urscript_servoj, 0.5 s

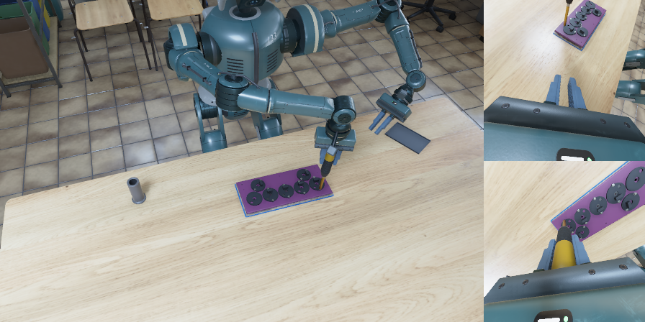R joints 100 -13 -100 56 -75 85 -88, 474 132 177, 0 0 -100, -42 -91 0, 30. L joints 38 100 -63 104 149 -55 84, 358 385 125, 26 -71 -66, -94 -34 0, 15. Torso joints 344. Base. Camera 1074 -352 1031, -61 20 -77, 31 95 1
servoj([1.7372, -0.2329, -1.7476, 0.9720, -1.3102, 1.4883, -1.5282]) # right
rq_move(186) # right
servoj([0.6567, 1.7469, -1.1017, 1.8096, 2.5945, -0.9553, 1.4727]) # left
rq_move(219) # left
set_torso([0.344])
set_base([0.000, 0.000, 0.0000])

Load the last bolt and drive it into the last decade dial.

servoj([1.7211, -0.2312, -1.7580, 0.9756, -1.3162, 1.4756, -1.5284]) # right
rq_move(255) # right
servoj([0.6568, 1.7442, -1.0978, 1.8066, 2.5899, -0.9586, 1.4791]) # left
